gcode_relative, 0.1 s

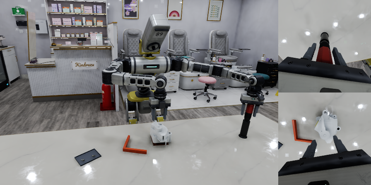R 472 -46 170, 0 1 -100, -3 100 1, 56. L 502 511 161, 0 0 -100, -50 -86 0, 55. Base. Camera 1327 -342 645, -92 19 -34, 20 98 1

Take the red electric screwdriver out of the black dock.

T2 G91 G1 X0.0 Y0.0 Z0.0 A0.0 B0.0 C0.0 S51.7
